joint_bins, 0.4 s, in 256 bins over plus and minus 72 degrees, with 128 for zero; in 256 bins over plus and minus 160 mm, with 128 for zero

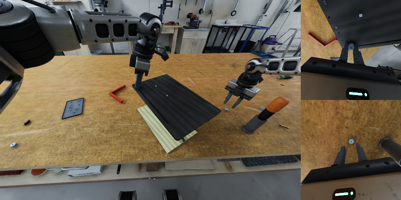R joints 116 52 -145 70 -61 65 -117, 497 -446 55, 0 0 -100, -86 -51 0, 32. L joints 109 4 -104 65 -75 100 -30, 498 39 191, 0 25 -97, -100 -3 0, 16. Torso joints 312. Base. Head -2 42. Camera 123 -3 432, 74 -3 -67, -3 -100 0

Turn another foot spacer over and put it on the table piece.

118 129 135 124 124 126 127 75 128 128 128 128 128 128 128 0 128 128 128 128 128 128
